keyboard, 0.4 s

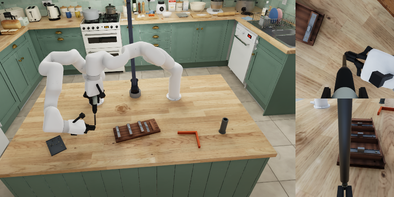R -397 928 944, 82 45 36, 40 1 -92, 2. L -342 719 967, -14 99 -7, -74 -15 -65, 34. Camera 1028, -2 60 80, 100 3 0

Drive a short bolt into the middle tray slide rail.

R> r4 x2 L> x34
